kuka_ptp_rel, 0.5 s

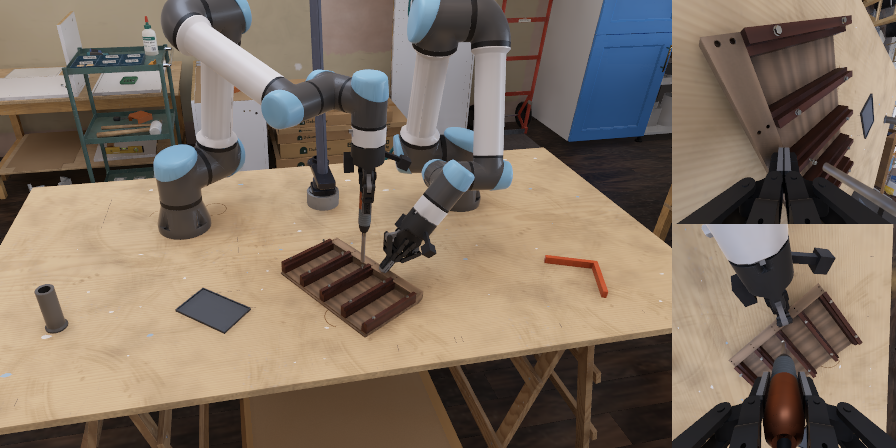R joints 38 10 97 107 90 138, 407 27 990, 0 1 -100, 99 -17 0, 30. L joints 8 13 143 170 53 22, 417 88 813, 11 -61 -78, 13 -77 62, 0. Camera 1469 -268 1615, -83 18 -53, 20 98 1

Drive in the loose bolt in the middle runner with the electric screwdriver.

R: PTP_REL {A1 0.22, A2 0.00, A3 0.91, A4 1.23, A5 0.05, A6 0.25}
R: GRIP(20.1)
L: PTP_REL {A1 -0.05, A2 0.00, A3 0.02, A4 0.01, A5 -0.01, A6 -0.04}
